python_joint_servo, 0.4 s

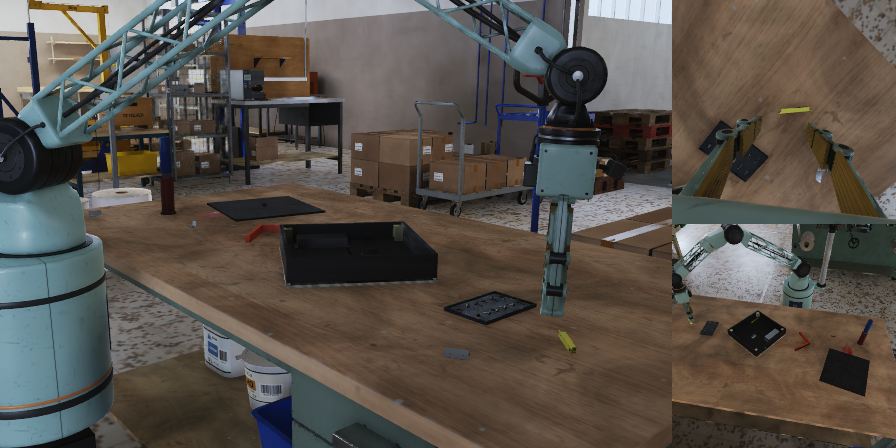R joints 54 52 70 0 58 3, 595 -771 80, -1 2 -100, -84 -55 0, 87. Torso joints 5. Base. Camera -323 -1336 419, 62 75 -22, 77 -64 0
arm.servo_j([0.940, 0.914, 1.227, 0.006, 1.019, 0.051])
arm.gripper.move(0.087)
torso.move(0.005)
base.move(0.000, 0.000, 0.000)

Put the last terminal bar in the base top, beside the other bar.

arm.servo_j([0.950, 0.989, 1.072, -0.003, 1.077, -0.172])
